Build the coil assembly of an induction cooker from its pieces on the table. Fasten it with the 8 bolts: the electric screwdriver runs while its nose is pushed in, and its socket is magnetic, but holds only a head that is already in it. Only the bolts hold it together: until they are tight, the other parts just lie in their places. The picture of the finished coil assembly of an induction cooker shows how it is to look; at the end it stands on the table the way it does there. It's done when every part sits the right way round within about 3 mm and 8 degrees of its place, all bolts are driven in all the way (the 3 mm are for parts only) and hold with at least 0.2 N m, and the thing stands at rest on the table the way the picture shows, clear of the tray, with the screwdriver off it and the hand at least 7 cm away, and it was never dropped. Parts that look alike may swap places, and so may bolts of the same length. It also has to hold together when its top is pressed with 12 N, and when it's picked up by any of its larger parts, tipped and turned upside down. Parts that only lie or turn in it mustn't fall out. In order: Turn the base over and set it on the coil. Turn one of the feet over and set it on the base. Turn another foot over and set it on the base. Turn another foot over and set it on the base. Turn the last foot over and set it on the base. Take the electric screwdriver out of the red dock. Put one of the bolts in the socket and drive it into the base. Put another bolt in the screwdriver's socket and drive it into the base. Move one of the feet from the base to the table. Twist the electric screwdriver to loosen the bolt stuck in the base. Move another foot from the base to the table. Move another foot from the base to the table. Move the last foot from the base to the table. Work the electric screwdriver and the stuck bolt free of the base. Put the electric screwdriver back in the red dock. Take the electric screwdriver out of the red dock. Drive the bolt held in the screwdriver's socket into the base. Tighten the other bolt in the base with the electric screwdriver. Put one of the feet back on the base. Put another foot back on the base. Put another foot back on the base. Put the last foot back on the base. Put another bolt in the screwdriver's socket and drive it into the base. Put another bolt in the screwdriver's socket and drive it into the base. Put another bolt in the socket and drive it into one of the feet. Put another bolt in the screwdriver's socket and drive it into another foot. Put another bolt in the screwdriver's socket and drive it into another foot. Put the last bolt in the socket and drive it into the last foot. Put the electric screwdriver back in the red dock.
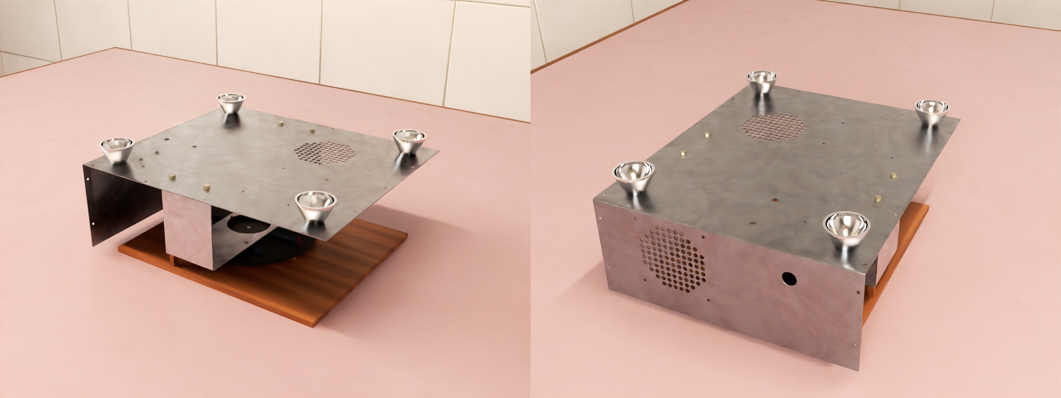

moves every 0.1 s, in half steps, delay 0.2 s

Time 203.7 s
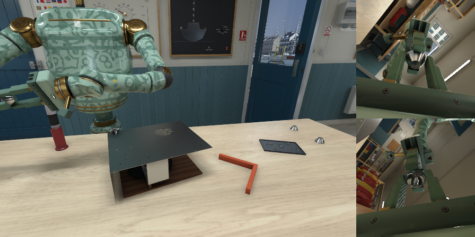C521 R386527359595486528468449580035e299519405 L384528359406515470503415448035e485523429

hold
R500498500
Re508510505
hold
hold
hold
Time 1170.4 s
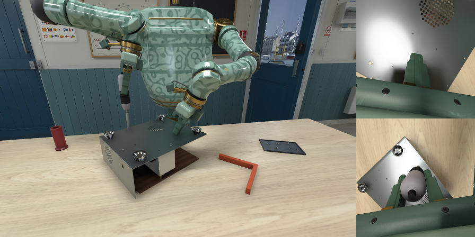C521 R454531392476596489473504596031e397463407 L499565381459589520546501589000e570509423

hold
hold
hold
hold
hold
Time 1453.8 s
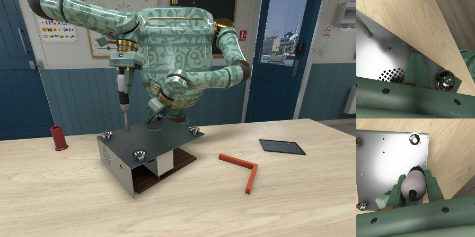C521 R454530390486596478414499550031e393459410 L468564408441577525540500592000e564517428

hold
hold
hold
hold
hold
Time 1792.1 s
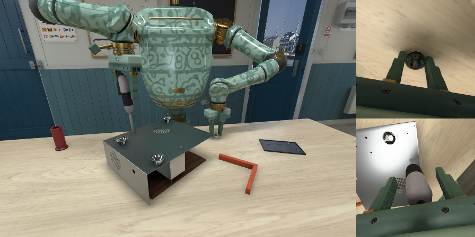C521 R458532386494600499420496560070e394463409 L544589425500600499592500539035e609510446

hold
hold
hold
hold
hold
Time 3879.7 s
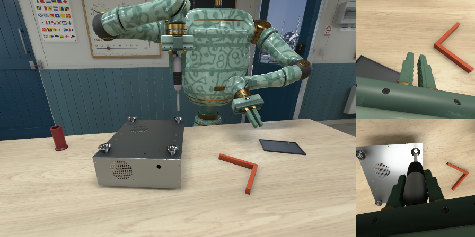C521 R501517409500600499599500512032e432473430 L579565394519562424402518490009e641516446

L550520514527488519500
L550522514529488518500e549470515
L550522514528486516500
L551522516528486516500
L551522516530486515500
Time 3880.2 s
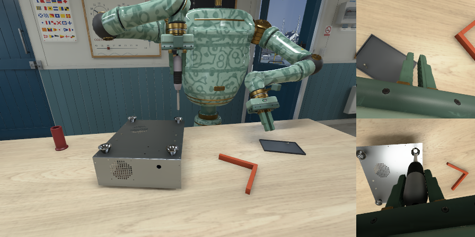C521 R501517409500600499599500512032e432473430 L593571398514582445402504481009e654510450

L550522517530484515500
L548520518530484515500
L549518520531484512500
L552516520529484510500
L551516519529484510500
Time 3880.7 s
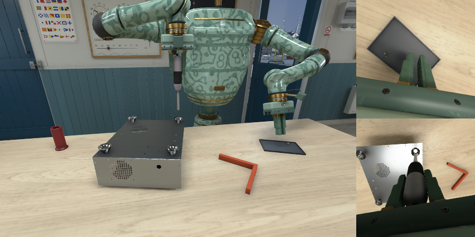C521 R501517409500600499599500512032e432473430 L608578403506597475406497465009e663505455

L548516518528484509500
L539522514523486507500
L527530510517490506500
L514532508511494503500
L505528504
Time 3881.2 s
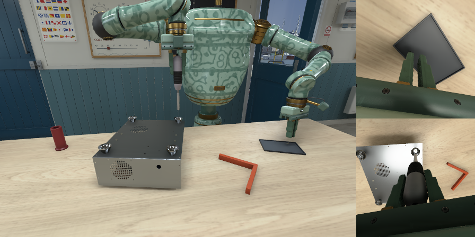C521 R501517409500600499599500512032e432473430 L619584407500600498412499452009e666504458

L501516502
L499506503
hold
hold
hold
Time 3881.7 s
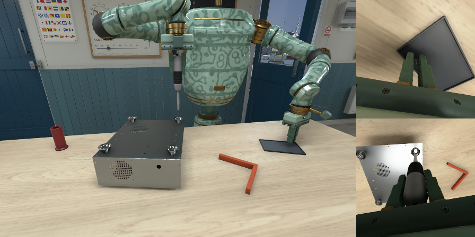C521 R501517409500600499599500512032e432473430 L620588408500600500413500452009e664506458

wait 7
L499500498500498500500
L500500496500494500500
L501500497500486500500
L500502500499480498500
L501504502499478498500
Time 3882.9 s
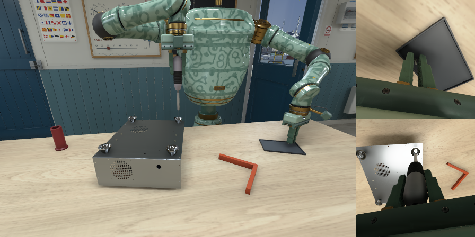C521 R501517409500600499599500512032e432473430 L620589407500600500417500445009e664506458

L501504502500480500500
L503504501500488500500
L501506502500494500500
L498508501
L500508500
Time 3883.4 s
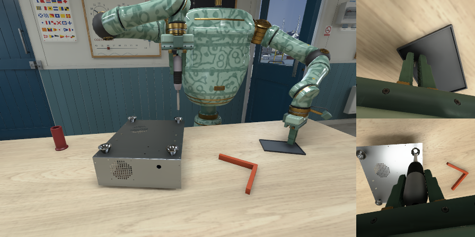C521 R501517409500600499599500512032e432473430 L620590407500600500424500435009e664507458

L501506502
hold
hold
hold
Le499510505
hold
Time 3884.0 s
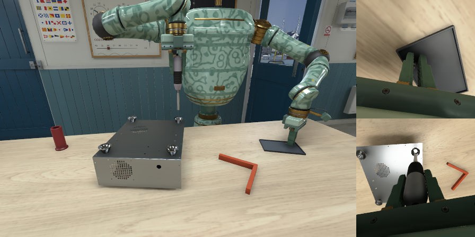C521 R501517409500600499599500512032e432473430 L620591407500600500424500435009e663507458

hold
L500500500500500500497
hold
hold
hold
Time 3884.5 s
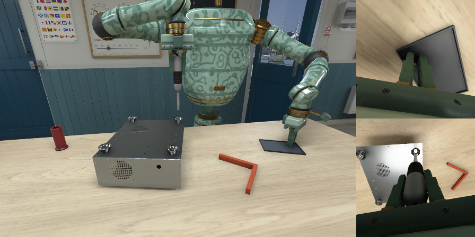C521 R501517409500600499599500512032e432473430 L620591407500600500424500435006e663509458

hold
L498498497
L495496491
L495496487
L494498485
L494500490
L498500497500500500506
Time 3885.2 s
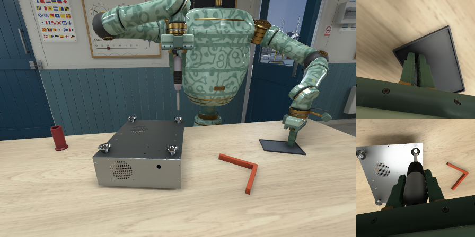C521 R501517409500600499599500512032e432473430 L619591405500600500424500435006e661509457

L500498500
hold
hold
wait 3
Le498514508
hold
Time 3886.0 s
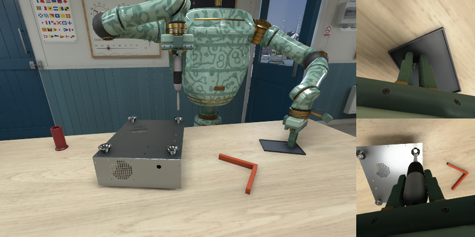C521 R501517409500600499599500512032e432473430 L619591404500600500424500435012e661509456

hold
hold
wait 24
L498500501500498500500
L499500503500494500500
L499498503500490500500
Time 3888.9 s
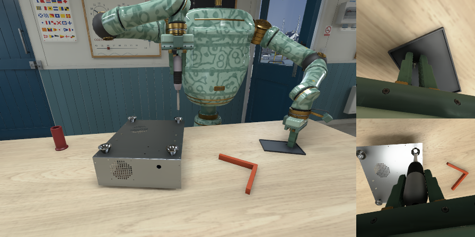C521 R501517409500600499599500512032e432473430 L619591404500600500424500434012e661511457

L498498504500484500500
L496498505500480500500
L495498508501480502500
L492500510501484502500
L488500512500492500500
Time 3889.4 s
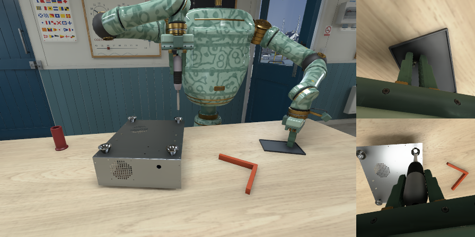C521 R501517409500600499599500512032e432473430 L618591405500600501435500424012e661511458

L486500511
L486502511
L489504509
hold
L499500503500500500497
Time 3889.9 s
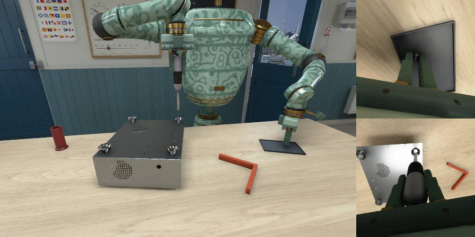C521 R501517409500600499599500512032e432473430 L615591407500600500438500422012e660512458

hold
L499500503500500500497
hold
L500500500500500500497
L500500500
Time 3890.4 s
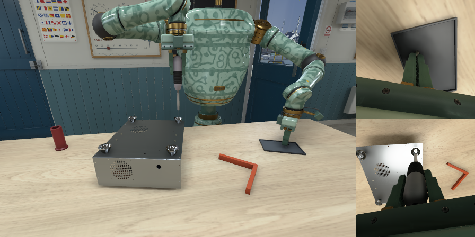C521 R501517409500600499599500512032e432473430 L614591408500600500438500421002e660512458

hold
L501500502500500500506
hold
hold
hold
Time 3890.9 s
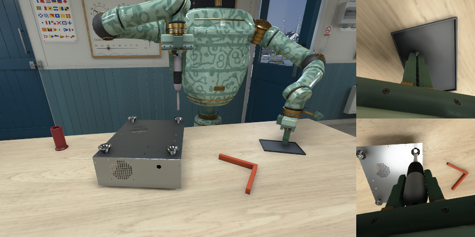C521 R501517409500600499599500512032e432473430 L614591408500600500438500421002e660512458

hold
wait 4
Le496514509
L500500500
hold
hold
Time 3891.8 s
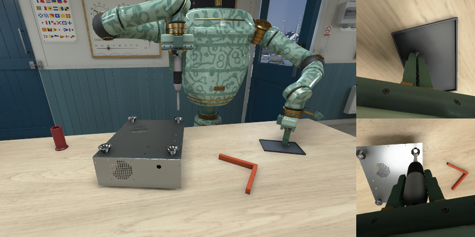C521 R501517409500600499599500512032e432473430 L614591408500600500438500421002e660513459

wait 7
L499494503498500501490
L499482503
L496476500496506500500
L489478497489516502500
L484482496482522501500
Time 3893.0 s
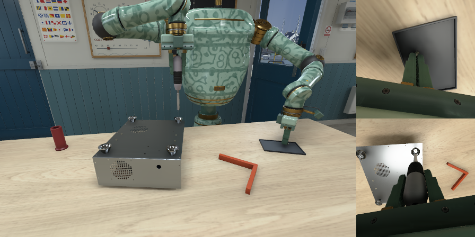C521 R501517409500600499599500512032e432473430 L614588408500600498437498423002e661512460

L481486495477526500500
R504496500 L479488496477528500500
R515494498502502499500 L479490496476528498500
R533494492505504497500 L478490494476526498500
R551494484507506496500 L477488493476526496500
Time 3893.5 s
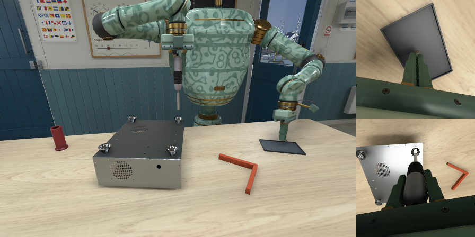C521 R501516409500600499599500512032e433473428 L609585407497598481421486440002e664513463

R568496478509506495500 L480486493475528494500
R584502473510508494500 L481486495475528494500
R592510471512510493500 L482488497475526494500
R590516472512510493500 L479488496476524491500
R588518471512510493500 L478486494475524489500
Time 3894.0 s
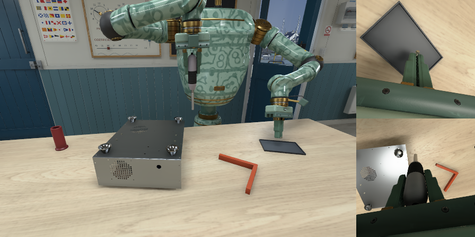C521 R522517402505599510600494504032e450476415 L603581405494591458407480469002e665514466

R591520469512510493500 L478486494475524489500
R591520469510508494500 L479488496474522488500
R592520471510508494500 L480488498474522488500
R591518473512510493500 L479486496473522486500
R588514475512510493500 L479486496475522485500
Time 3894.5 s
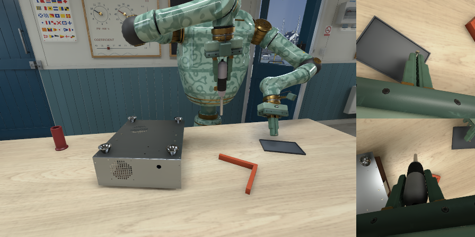C521 R545522395511597520599490495032e473482406 L597578403493580441401486493002e664517468

R587510474510510494500 L477486497475520485500
R589508473510508494500 L479486496474520483500
R583512476511508496500 L482486497475518482500
R572516480510508497500 L483486499476516484500
R552518490505506497500 L485488498480512486500
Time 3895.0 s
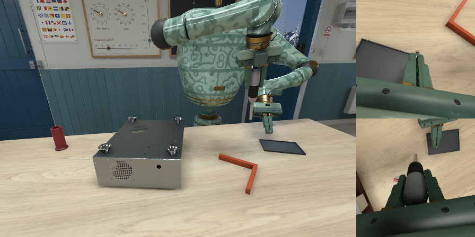C521 R569526388518593531598486485032e498484404 L592574402491565424401503514002e662520469

R529520501 L490494499487508489500
R510514506 L493496500492504495500
R502506503
hold
hold
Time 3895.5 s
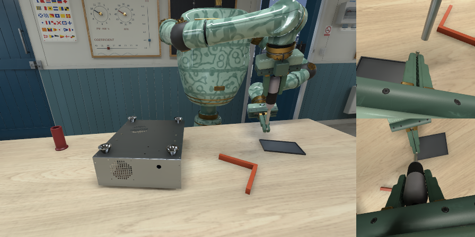C521 R579532387520592534597485481032e506486406 L589572401490555417403515521002e660521469

R498496501
hold
R498496501502500499500
hold
hold
hold
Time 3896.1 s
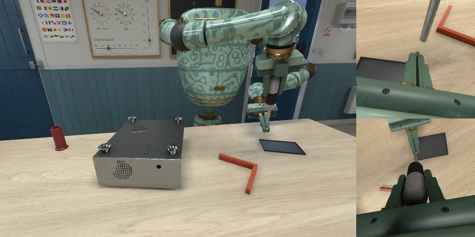C521 R579531387521592534597485481032e506486406 L589572401490555417403514521002e660521469

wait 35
R503502501
R504506500
R505510501
R505512504
R501512506
R501510506
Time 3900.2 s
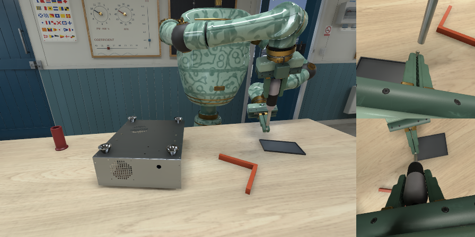C521 R580534387520592534597485481032e508487406 L589572401490555417403514521002e660521469

R500508504 L501498502
R502504503
R501502502
R499502503
R499502503
